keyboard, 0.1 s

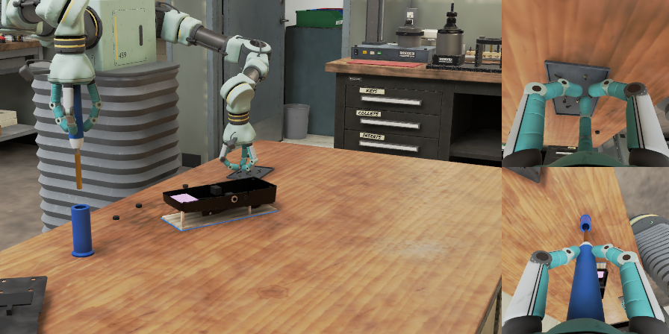R -358 297 1439, 0 100 0, -4 0 100, 23, tips 0 -18 146, 16 10 146, -18 12 146. L -27 551 2052, 4 98 17, -96 9 -26, 11, tips 0 14 133, 12 -7 132, -12 -7 133. Base. Camera 576, 0 26 97, 100 0 0

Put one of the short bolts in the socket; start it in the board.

R> x15 L> f2 s1 q1
